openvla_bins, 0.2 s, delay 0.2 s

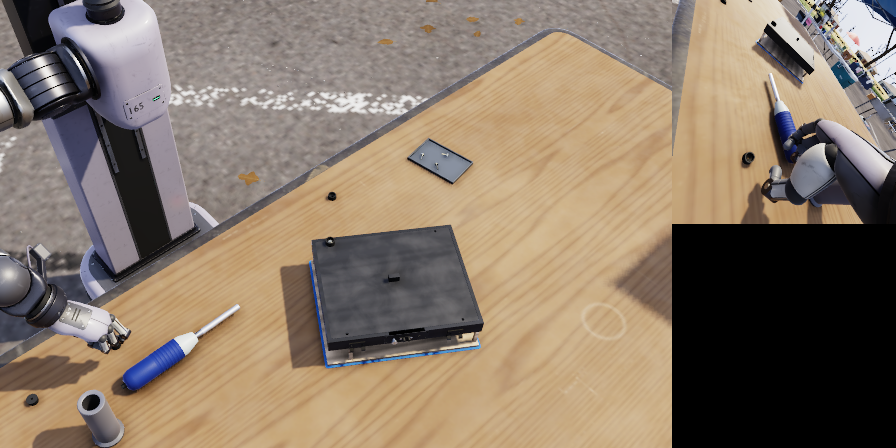R -372 184 1109, -4 57 82, 99 16 -5, 16, tips 14 20 90, 14 60 92, 5 36 62, -8 34 55. Base. Camera 1788, 1 -64 -77

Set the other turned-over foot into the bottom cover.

128 128 128 128 128 128 50 128 128 128 128 128 128 128 128 128 128 128 128 128 128 128
